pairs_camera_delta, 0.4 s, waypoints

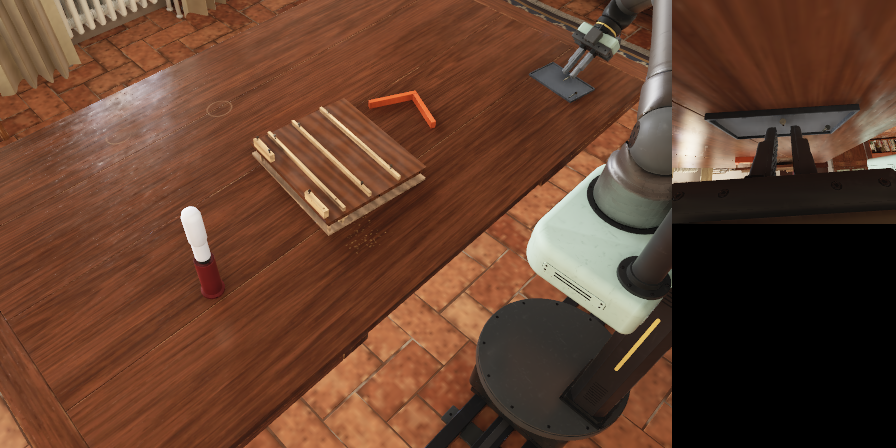R 636 -414 1550, -61 76 23, 60 62 -50, 14. Base. Camera 963, 0 -63 -77

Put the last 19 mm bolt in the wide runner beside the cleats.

position x=+0 y=+4 z=+5 | base forward=+0 left=+0 turn_left=+0.0
